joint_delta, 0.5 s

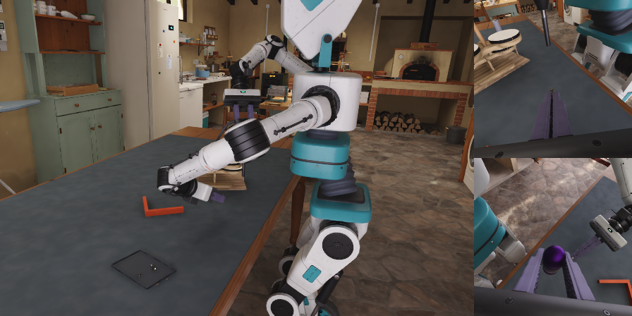R joints 125 15 -111 108 -29 44 126, 291 116 1043, -28 54 -80, 88 47 0, 35. L joints 74 67 -106 89 148 -73 64, 343 224 838, -31 -81 -50, -93 36 1, 2. Torso joints 344. Base. Camera -5 1240 1311, 27 -92 -29, -96 -29 4

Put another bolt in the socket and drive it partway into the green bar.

R499503504497505507499490 L385374608474534428490498 T498 B500500500
